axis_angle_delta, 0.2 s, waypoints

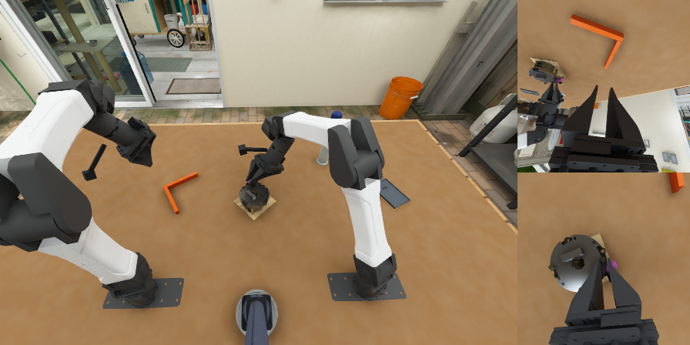R 380 16 837, -22 47 -85, 86 51 7, 14. L 372 322 944, 32 -39 -87, 78 63 1, 21. Camera -82 -2 1403, 66 -2 -75, -3 -100 0

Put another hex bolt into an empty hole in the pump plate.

right position: -0.1 0.0 0.7; rotation: -0.95 -0.28 0.17 0.6
left position: 0.0 0.1 -0.1; rotation: 0.28 0.81 0.52 0.3
